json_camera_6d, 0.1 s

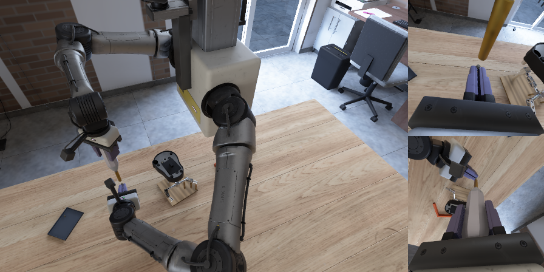R -290 48 741, -2 67 74, -93 -28 24, 34. L -289 194 880, -31 -37 88, 94 -23 24, 2. Base. Camera 1701, 2 -68 -73
{"right": {"position": [-0.290, 0.048, 0.741], "rotation": [-0.368, 0.684, -0.630, -0.930, -0.284, 0.235], "gripper": 0.034}, "left": {"position": [-0.289, 0.194, 0.880], "rotation": [-0.115, -0.899, -0.422, 0.944, -0.231, 0.235], "gripper": 0.002}, "base": [0.000, 0.000, 0.000]}

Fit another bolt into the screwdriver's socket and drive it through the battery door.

{"right": {"position": [-0.290, 0.048, 0.740], "rotation": [-0.368, 0.684, -0.630, -0.930, -0.284, 0.235], "gripper": 0.000}, "left": {"position": [-0.289, 0.194, 0.880], "rotation": [-0.115, -0.900, -0.421, 0.944, -0.231, 0.236], "gripper": 0.003}, "base": [0.000, 0.000, 0.000]}
